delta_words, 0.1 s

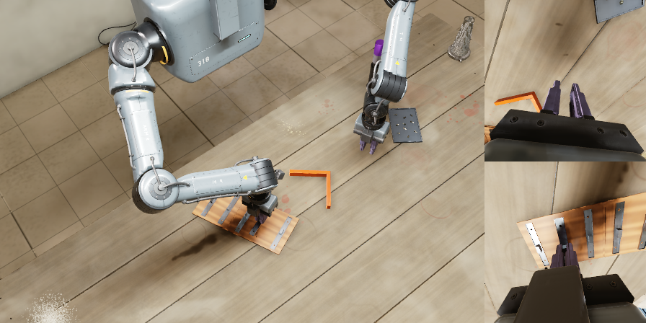R -47 1504 860, 0 100 0, -85 0 52, 7. L 296 1461 1073, 0 100 0, 87 0 -49, 22. Base. Camera 1563, -6 81 58, 100 7 0

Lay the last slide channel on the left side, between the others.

R right 6 down 19 away 1 ccw 2 close 7 L right 0 tipaway 0 B500500500
